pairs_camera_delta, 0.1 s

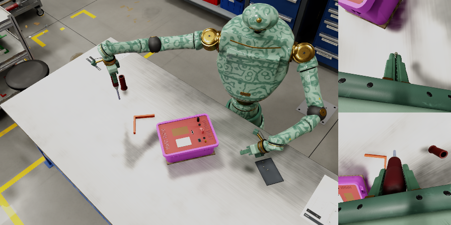R -310 -193 1769, 6 64 77, -39 -69 61, 35. L 395 214 1678, -60 31 74, 76 -9 65, 2. Base. Camera 1521, -6 -64 -76

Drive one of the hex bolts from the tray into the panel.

R: position x=+0 y=-1 z=-1 grip=-13 | L: position x=-14 y=-10 z=+7 rotation rx=+12.6 ry=-8.6 rz=-12.1 grip=-2 | base forward=+0 left=+0 turn_left=+0.0
